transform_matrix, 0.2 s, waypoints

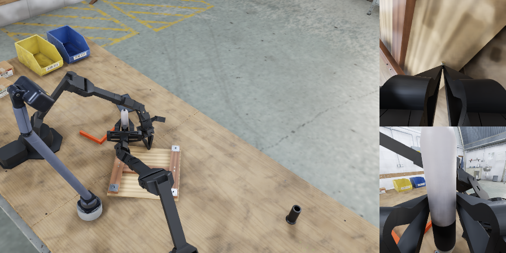R 337 161 191, 68 73 3, 73 -68 0, 32. L 415 77 22, -18 -54 -82, 26 78 -57, 2. Camera -453 -778 1339, 59 43 -69, 66 -74 10
right matrix: -0.025 0.733 0.680 0.337 -0.020 -0.681 0.732 0.161 0.999 0.004 0.032 0.191; gripper: 0.032
left matrix: -0.947 0.265 -0.179 0.415 0.320 0.775 -0.545 0.077 -0.005 -0.573 -0.819 0.022; gripper: 0.002

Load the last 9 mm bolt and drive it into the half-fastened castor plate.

right matrix: -0.037 0.734 0.678 0.336 -0.040 -0.679 0.733 0.162 0.999 0.000 0.055 0.203; gripper: 0.021
left matrix: -0.947 0.265 -0.179 0.415 0.320 0.776 -0.544 0.077 -0.006 -0.573 -0.820 0.022; gripper: 0.000
